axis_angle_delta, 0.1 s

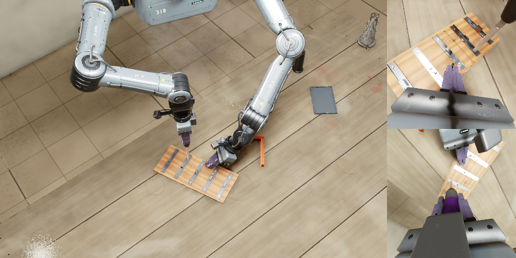R 400 -100 172, 0 0 -100, 99 -15 0, 34. L 464 -30 26, -6 -65 -76, -100 9 0, 2. Base. Camera 1356 -250 1563, -57 11 -81, 28 96 -7

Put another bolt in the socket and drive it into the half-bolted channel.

right position: -0.1 0.0 0.9; rotation: 0.18 -0.01 0.98 0.6; gripper: 0.0
left position: 0.0 0.1 -0.3; rotation: 0.90 -0.33 0.29 0.4; gripper: 0.0
base: 0.0 0.0 0.0
